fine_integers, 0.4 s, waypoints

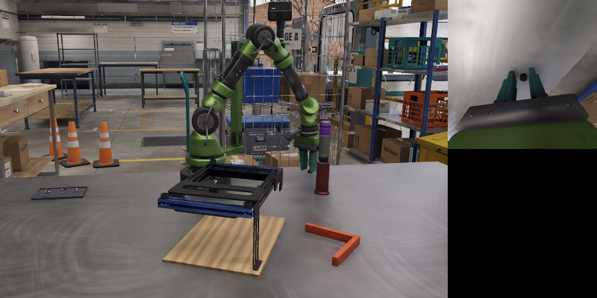R 214 320 22, 1 8 -100, -98 18 0, 28. Camera 859 -1052 431, -58 78 -22, 80 60 0
21402,31965,2244,-19722,23622,849,2774

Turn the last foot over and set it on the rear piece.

21389,31955,1585,-19726,23600,844,2774
